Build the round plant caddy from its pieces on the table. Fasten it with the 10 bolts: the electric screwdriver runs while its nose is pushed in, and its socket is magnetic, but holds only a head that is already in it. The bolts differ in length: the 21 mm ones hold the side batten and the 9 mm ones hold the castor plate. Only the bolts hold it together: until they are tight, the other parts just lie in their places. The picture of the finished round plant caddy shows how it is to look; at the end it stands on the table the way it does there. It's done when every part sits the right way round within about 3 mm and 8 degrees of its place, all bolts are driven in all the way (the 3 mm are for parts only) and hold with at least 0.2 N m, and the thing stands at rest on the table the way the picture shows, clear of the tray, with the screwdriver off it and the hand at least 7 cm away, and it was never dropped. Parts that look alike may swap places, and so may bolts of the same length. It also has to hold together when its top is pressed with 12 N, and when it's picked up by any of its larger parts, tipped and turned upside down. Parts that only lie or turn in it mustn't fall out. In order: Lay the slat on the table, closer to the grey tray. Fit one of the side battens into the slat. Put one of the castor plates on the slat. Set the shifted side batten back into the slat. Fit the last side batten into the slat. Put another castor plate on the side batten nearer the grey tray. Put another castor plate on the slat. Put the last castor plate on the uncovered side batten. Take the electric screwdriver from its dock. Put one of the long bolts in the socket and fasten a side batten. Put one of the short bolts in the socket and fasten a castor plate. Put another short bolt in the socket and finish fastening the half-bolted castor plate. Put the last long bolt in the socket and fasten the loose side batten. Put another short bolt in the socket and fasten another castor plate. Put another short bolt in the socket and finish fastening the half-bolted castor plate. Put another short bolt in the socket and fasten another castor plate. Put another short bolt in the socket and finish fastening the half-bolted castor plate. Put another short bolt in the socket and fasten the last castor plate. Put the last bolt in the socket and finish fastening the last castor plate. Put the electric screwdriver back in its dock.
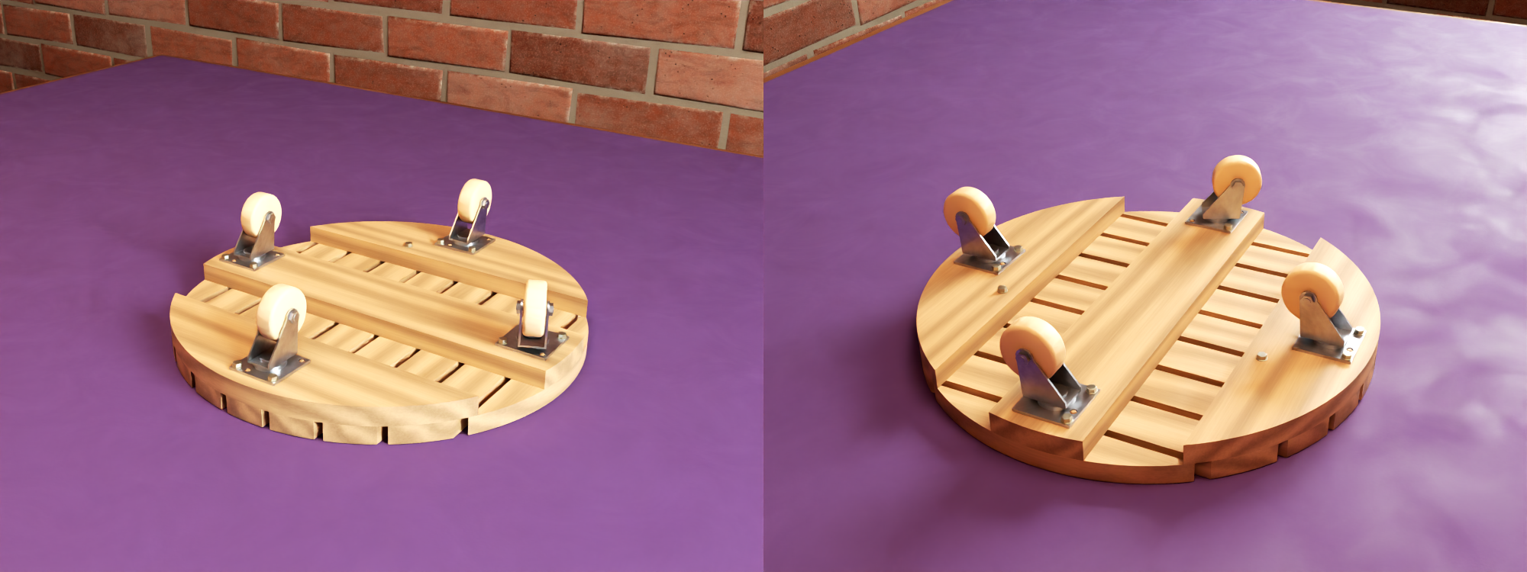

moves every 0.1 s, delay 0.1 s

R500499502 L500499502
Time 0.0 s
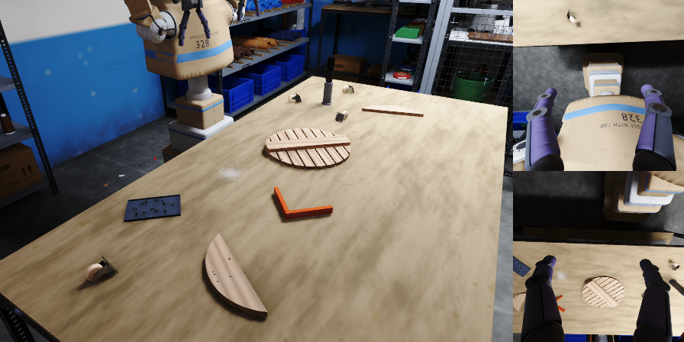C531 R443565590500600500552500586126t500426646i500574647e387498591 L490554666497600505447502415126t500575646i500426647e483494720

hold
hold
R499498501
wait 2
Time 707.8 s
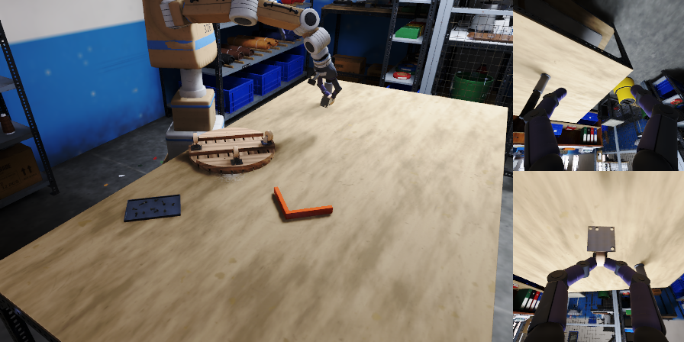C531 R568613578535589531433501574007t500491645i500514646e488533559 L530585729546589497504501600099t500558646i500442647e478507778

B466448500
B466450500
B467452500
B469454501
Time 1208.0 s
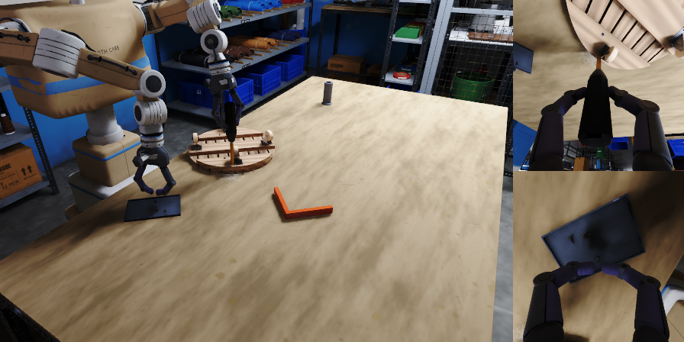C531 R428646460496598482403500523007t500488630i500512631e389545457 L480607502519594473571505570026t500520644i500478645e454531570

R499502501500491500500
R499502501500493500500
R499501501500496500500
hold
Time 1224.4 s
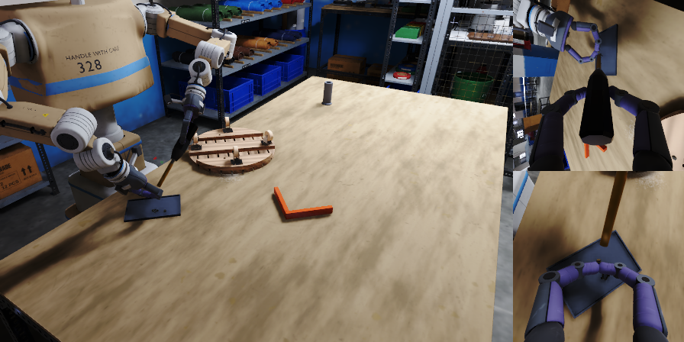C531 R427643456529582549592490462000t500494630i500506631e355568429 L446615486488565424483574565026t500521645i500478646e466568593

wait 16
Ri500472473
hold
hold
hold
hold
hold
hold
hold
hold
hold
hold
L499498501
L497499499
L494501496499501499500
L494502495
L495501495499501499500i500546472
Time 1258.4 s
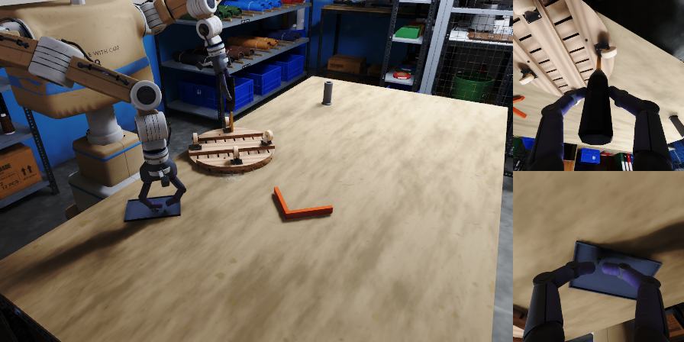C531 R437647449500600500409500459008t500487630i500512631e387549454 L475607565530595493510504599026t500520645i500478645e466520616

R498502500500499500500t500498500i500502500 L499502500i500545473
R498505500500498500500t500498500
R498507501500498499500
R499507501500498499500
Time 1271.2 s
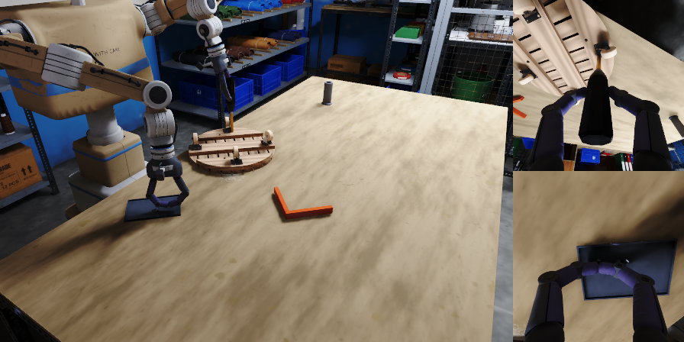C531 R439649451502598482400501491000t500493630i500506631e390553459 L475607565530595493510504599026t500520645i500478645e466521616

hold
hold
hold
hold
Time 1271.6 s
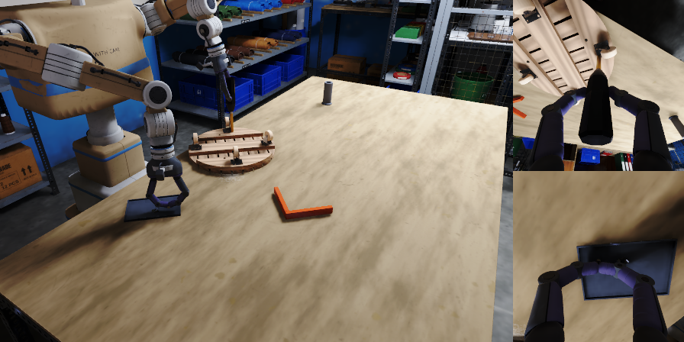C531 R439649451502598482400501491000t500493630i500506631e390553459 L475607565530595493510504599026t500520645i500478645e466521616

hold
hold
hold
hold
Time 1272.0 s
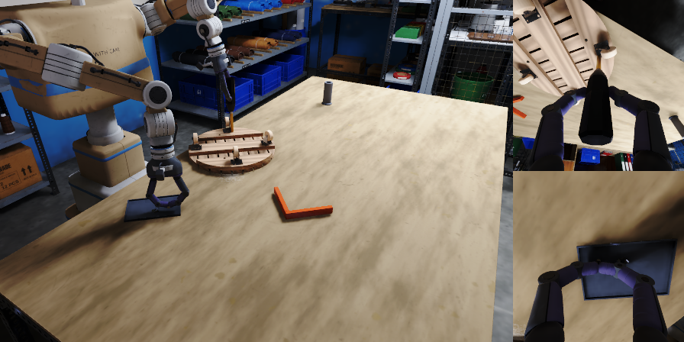C531 R439649451502598482400501491000t500493630i500506631e390553459 L475607565530595493510504599026t500520645i500478645e466521616

hold
hold
hold
hold
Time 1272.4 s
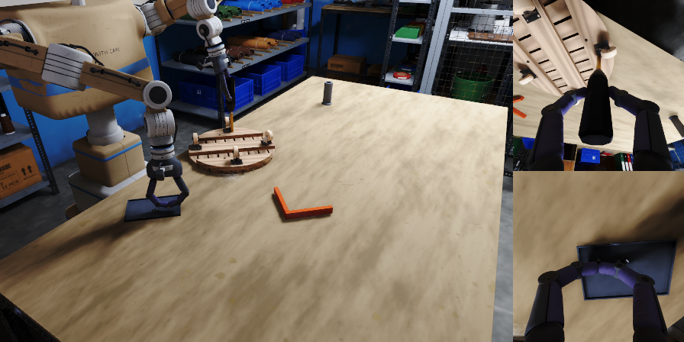C531 R439649451502598482400501491000t500493630i500506631e390553459 L475607565530595493510504599026t500520645i500478645e466521616

hold
hold
hold
hold
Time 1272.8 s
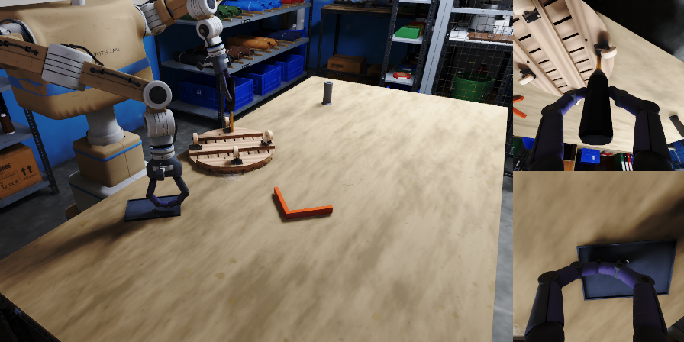C531 R439649451502598482400501491000t500493630i500506631e390553459 L475607565530595493510504599026t500520645i500478645e466521616

hold
hold
hold
hold
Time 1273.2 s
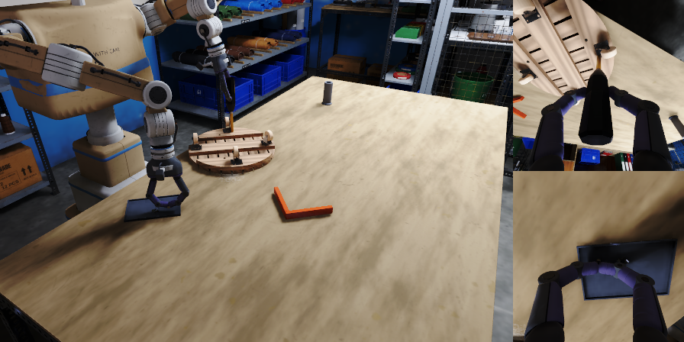C531 R439649451502598482400501491000t500493630i500506631e390553459 L475607565530595493510504599026t500520645i500478645e466521616

hold
hold
hold
hold
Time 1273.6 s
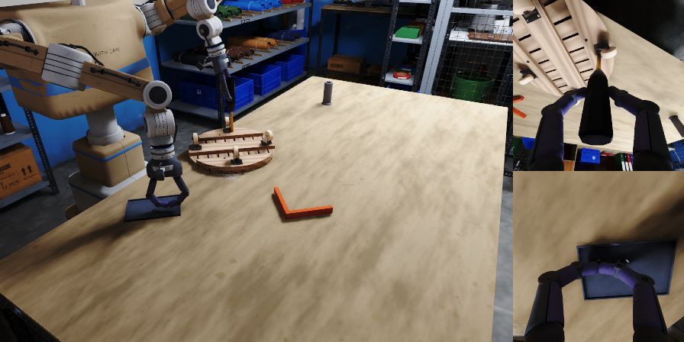C531 R439649451502598482400501491000t500493630i500506631e390553459 L475607565530595493510504599026t500520645i500478645e466521616

hold
hold
hold
L499500500e500498498
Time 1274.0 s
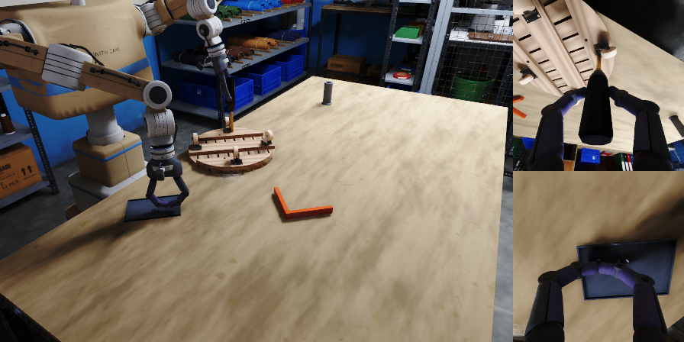C531 R439649451502598482400501491000t500493630i500506631e390553459 L475607565530595493510504599026t500520645i500478645e466521616

L499498500
L499497501e498494499
Ri500472474 L499497501
L498496500e497494498
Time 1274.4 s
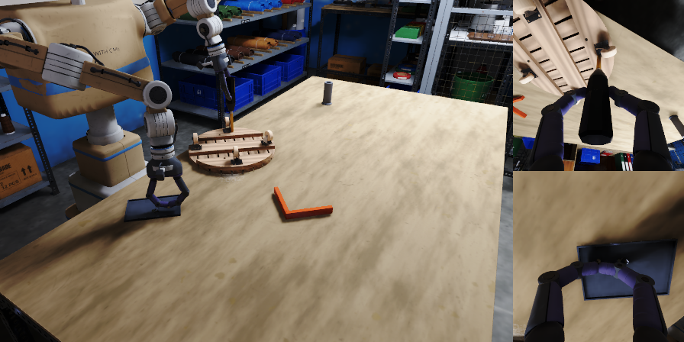C531 R439649451502598482400501491000t500493630i500506631e390553459 L475606565530595493510504599026t500520645i500478646e465519616

L498495500
L498492499e495491499
L499490499
L498488500e495491500
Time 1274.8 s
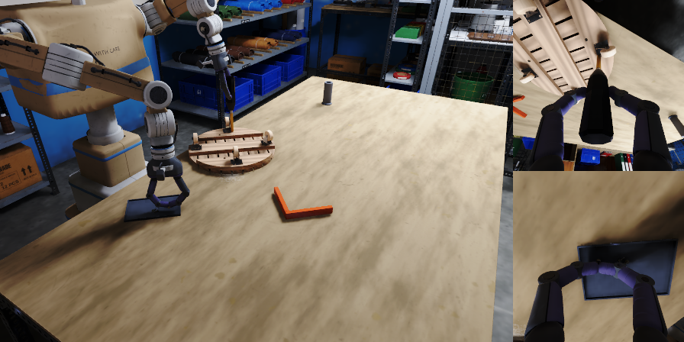C531 R440649451502598482400501491000t500493630i500506631e390553459 L475605565529595493510504599026t500520645i500478646e463516616

L498486501
L498484500
L499484500
L499488500
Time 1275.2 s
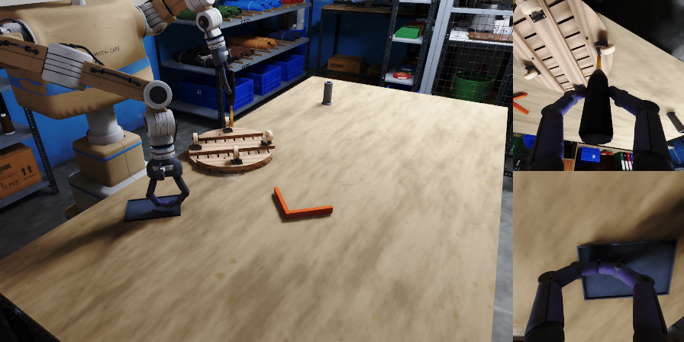C531 R440649451502598482400501491000t500493630i500506631e390553459 L475600565530595493510504599026t500520645i500478646e461512617

hold
hold
L498497499
hold
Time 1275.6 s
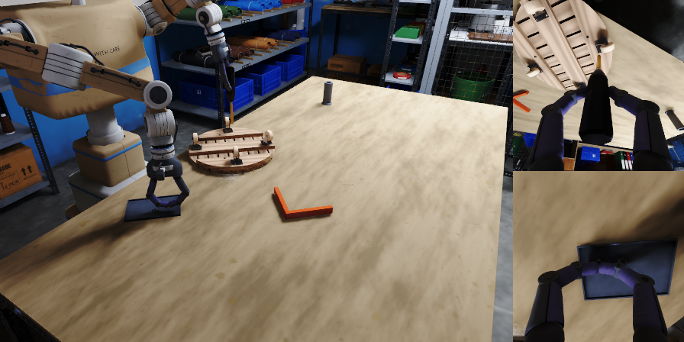C531 R440649451502598482400501491000t500493630i500506631e390553459 L475598565529595493510504599026t500520645i500478646e460511618

hold
hold
hold
hold
hold
hold
Rt500518486
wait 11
R498498500501501500500
R498496500501502500500
R497494501501507500500
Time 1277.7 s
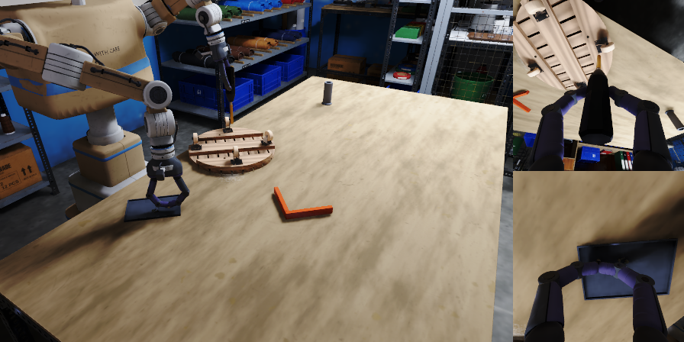C531 R440649451502598482400501492000t500493630i500506631e390553459 L475597565530595493510504599026t500520645i500478646e460511618

R497493502502513500500
R496493501503520500500
R495494501503525500500
R495494502503531500500 L499497500
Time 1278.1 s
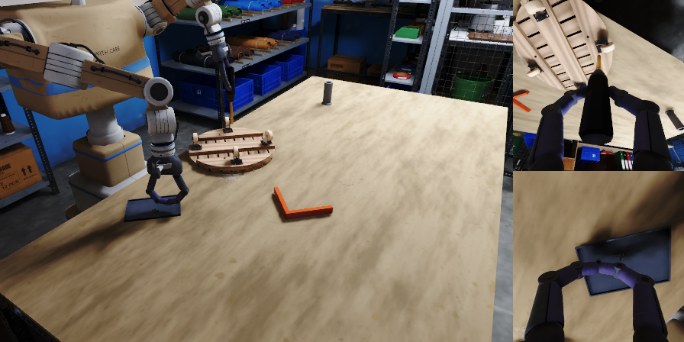C531 R439647451499599485401501511000t500493630i500506631e390553460 L475597565530595493510504599026t500520645i500478646e460511617

R494494501503534500500
R493494501504536499500e503499506 L498497501
R493495502503536499500e501496501 L498497500
R493495502502536499500
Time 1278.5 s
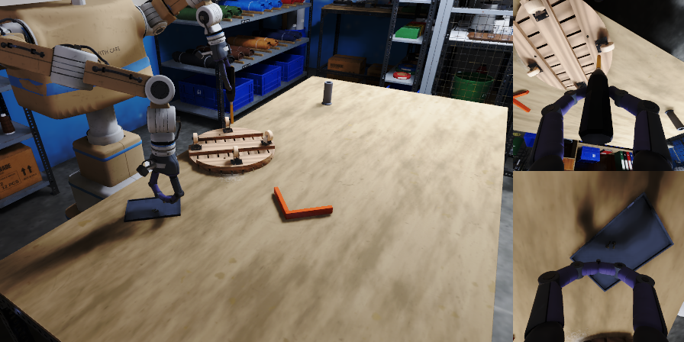C531 R438645452494599492418499558000t500493630i500506631e391554462 L475597565529595493510504599026t500520645i500478646e460510618

R493496502502536500500e499500498
R493495501502537500500 Le500498498
R493495501501537500500e499497498 L498497500
R493496501501537501500 L497496497499500500500
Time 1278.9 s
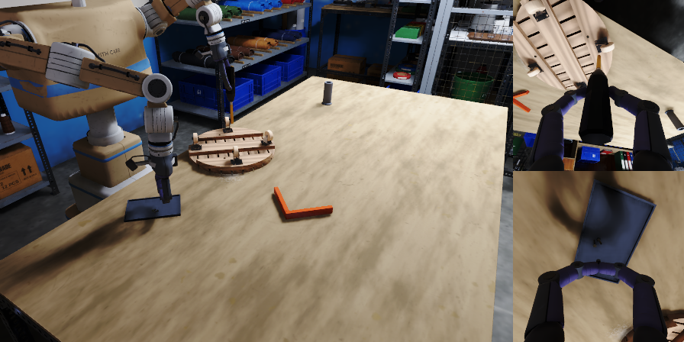C531 R436644452492600499461498592000t500493630i500506631e391553460 L475597565529595493510504599026t500520645i500478646e460511618

R493498502501537502500e500501500 L497497494498500501500
R493498502502536503500 L495495487496499503500
R493497501502536503500e500501500 L492493478493499505500
R493497501503536504500e499500499 L489494469489498507500
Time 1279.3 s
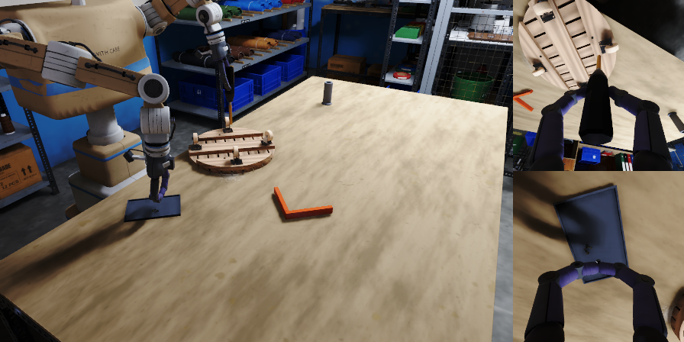C531 R434643452490599506516496599000t500493630i500506631e390552459 L475596562527596490509507599026t500520645i500478646e460511617

R493498501504536504500 L486495461486498510500
R493499502505536504500e497504496 L485496457485498511500
R493498501507536505500e495502493 L484497454484498511500
R493499501508535504500 L482501453483497512500e510519490
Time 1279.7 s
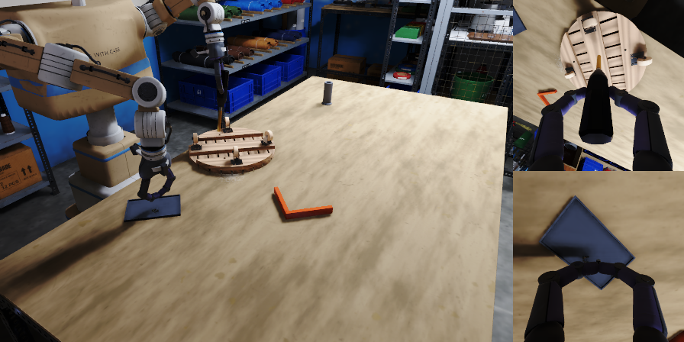C531 R431643453490598517566494575000t500493630i500506631e388553456 L469595545515595473504527596026t500520645i500478646e463514615

R492500501509534503500e486506480 L482505453484497512500
R492499501511535503500 L482507453483498511500
R491501502512534502500e472512469 L480512455484498511500
R492501502513533500500 L480515455484497511500
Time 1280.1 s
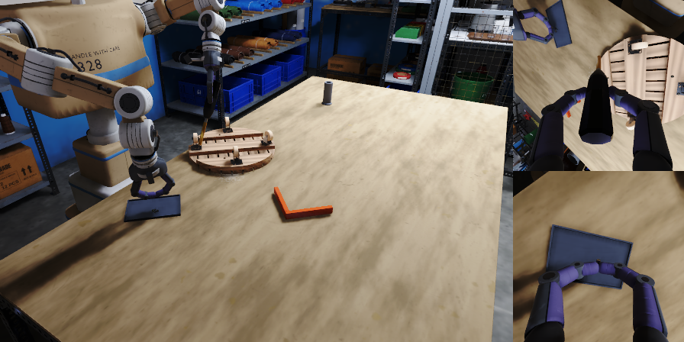C531 R429643454498594534595492529000t500493630i500506631e382555447 L462598523500587451494549587026t500520645i500478646e467524610

R492500502513533499500 L480517454484498510500e507537480
R493499501512529498500 L481518457486498509500
R495499502510522497500 L483518463488498508500
R496499502508517498500 L485517468490498506500
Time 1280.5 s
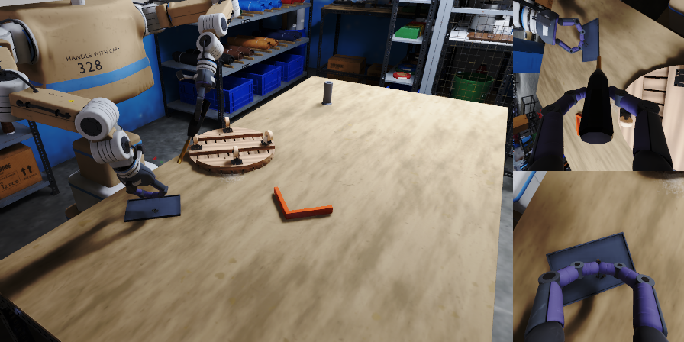C531 R427643455518587546598490481000t500493630i500506631e364562433 L454606503490574434483564575026t500520645i500478646e470538602

R497498502506511498500 L488513474493499504500
L489511480495499503500e496516482
R499499501501502499500 L491509486
L493506491
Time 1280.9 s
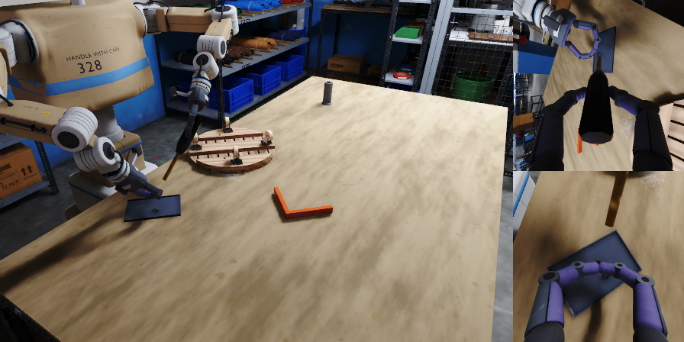C531 R427643456528582549592491463000t500493630i500506631e355567429 L449613490486566426476570567026t500520645i500478646e469549594

L495504495
R499498502 L498500498
hold
L499498502
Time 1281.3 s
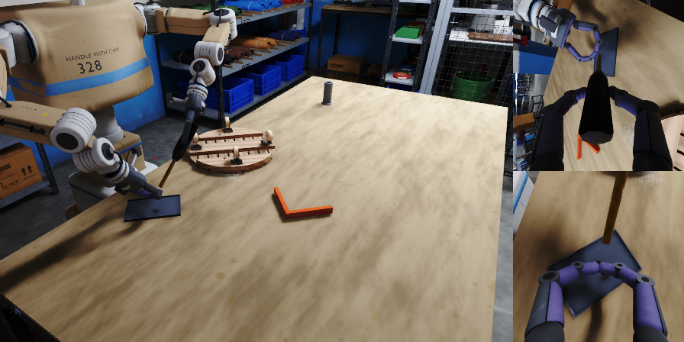C531 R427643455529582549592490462000t500493630i500506631e354567429 L447615486486566426476571567026t500520645i500478646e468551591

hold
hold
hold
hold
hold
hold
Ri500472473
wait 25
L498498500
L494498497500499501500
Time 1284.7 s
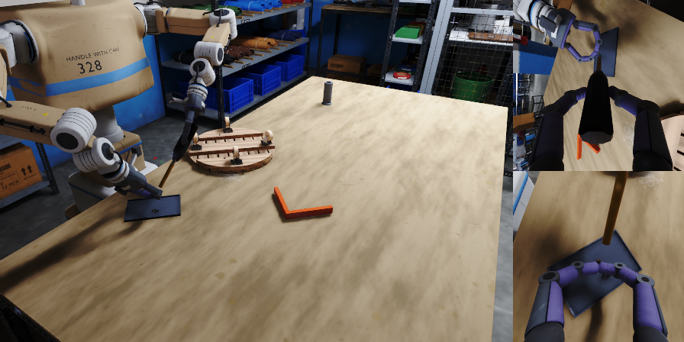C531 R427643455529582549592490462000t500493630i500506631e354567429 L447615487486565426476571567026t500520645i500478646e468551591

L492499495501499502500
L493500494501499502500
L494501495500499502500
R499497502t500517487 L496500497500499501500
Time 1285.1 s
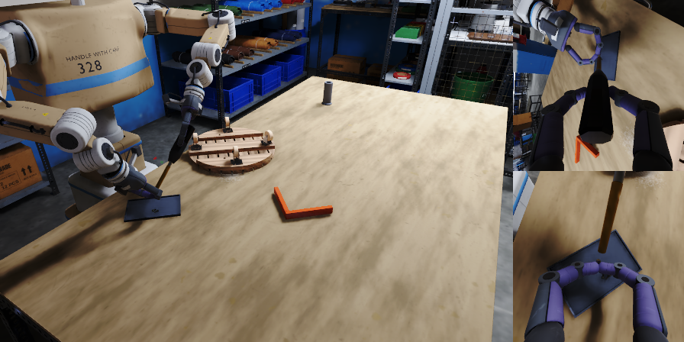C531 R427643455529582549592490462000t500493630i500506631e354567429 L444616484486566426473569567026t500520645i500478646e467552588

L498499499
L498499500
L497500500
L498499500
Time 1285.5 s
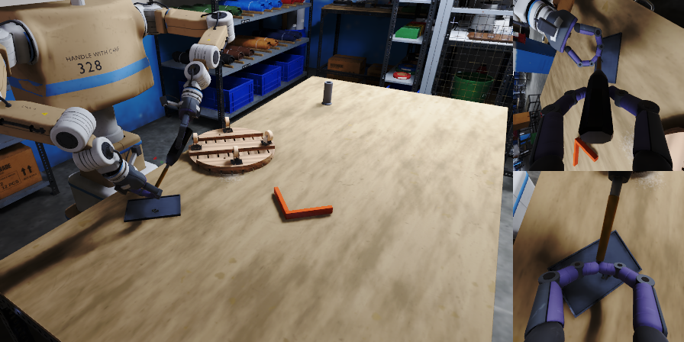C531 R427643456529582549592490462000t500493630i500506631e354567429 L443617482486566426472569567026t500520645i500478646e466553586

L499499500
R500498502 L498499501
R500498502500501501500 L497498502
R500498503502505503500 L497498502
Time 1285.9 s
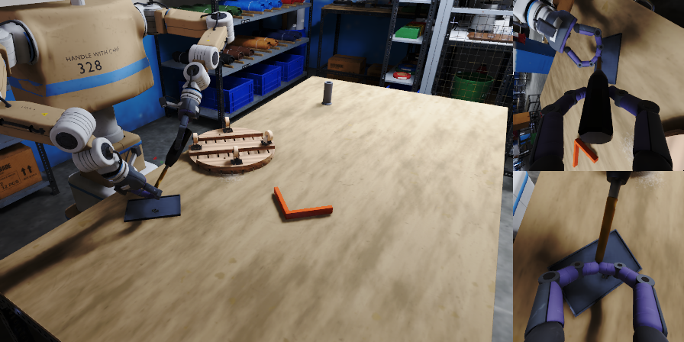C531 R426643455529582549592491462000t500493630i500506631e354567429 L442617482486566426472569567026t500520645i500478646e466553585

R499498503503508505500 L498499502501498502500
R499498503503509505500 L499498501504495506500
R500497502503508504500 L500498500503495506500
L499499500499501499500
